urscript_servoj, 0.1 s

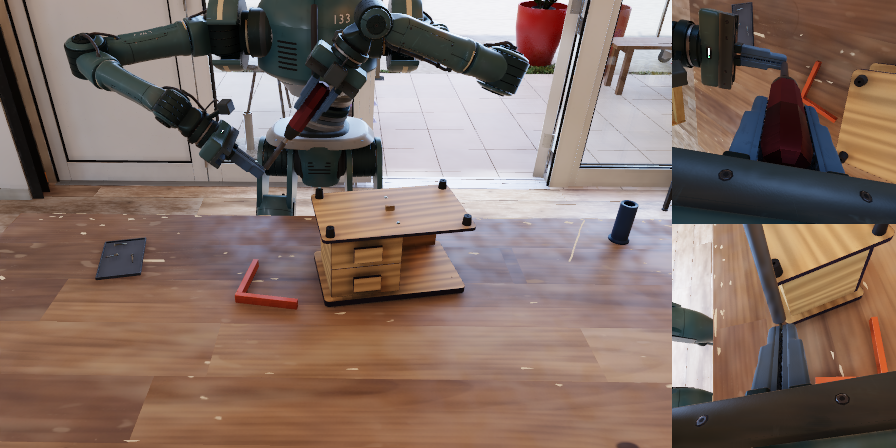R joints 84 64 -97 118 -58 44 -55, 389 -111 231, 0 76 -64, 100 0 0, 1. L joints 86 34 -65 112 -78 78 -102, 392 -1 368, 0 -58 -82, 3 82 -58, 31. Torso joints 419. Base. Camera 1442 70 753, -85 -1 -53, -2 100 0
servoj([1.4665, 1.1205, -1.6845, 2.0589, -1.0154, 0.7672, -0.9649]) # right
rq_move(253) # right
servoj([1.4973, 0.5937, -1.1363, 1.9612, -1.3579, 1.3544, -1.7870]) # left
rq_move(183) # left
set_torso([0.419])
set_base([0.000, 0.000, 0.0000])

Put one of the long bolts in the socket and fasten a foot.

servoj([1.4651, 1.1204, -1.6841, 2.0585, -1.0159, 0.7670, -0.9665]) # right
rq_move(255) # right
servoj([1.4999, 0.5937, -1.1353, 1.9609, -1.3566, 1.3575, -1.7851]) # left
rq_move(255) # left
